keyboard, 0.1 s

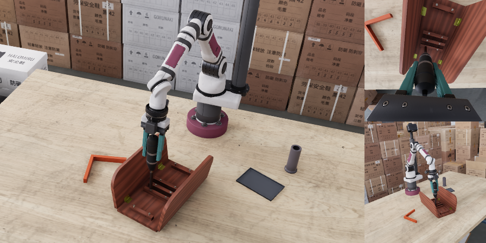R -28 1008 1190, -5 99 -12, 92 0 -38, 37. Camera 1195, 4 59 81, 100 -7 0

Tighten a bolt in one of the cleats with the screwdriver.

> r2 w1 x10
